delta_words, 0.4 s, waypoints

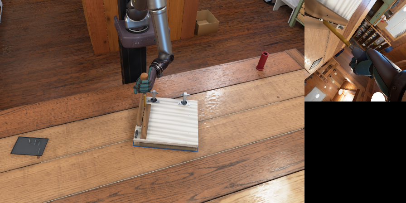R -87 859 869, -95 6 -30, 31 23 -92, 0, tips 35 63 103, 20 37 69, 6 35 70, -8 28 70, -21 27 69. Base. Camera 1087, 1 74 68, 100 -1 0

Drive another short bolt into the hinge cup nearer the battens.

R down 5 tipaway 0t499502499i501507487m499508486r498514480l498513478 B500500500
